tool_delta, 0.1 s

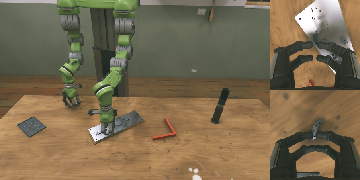R -405 706 871, -5 100 -8, 84 0 -54, 4, tips 18 -10 131, 18 9 131, -18 6 129, -18 -6 129. L -128 666 633, 3 100 2, 1 -2 100, 8, tips 18 12 131, 18 -12 131, -18 -12 131, -18 11 131. Base. Camera 717, 1 55 84, 100 -1 0

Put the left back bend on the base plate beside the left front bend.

R499500494500500500496t500504498i500493496m500496498r500504498 L500500500500500500501t500500499i500500500m500500500r500500500 B500500500
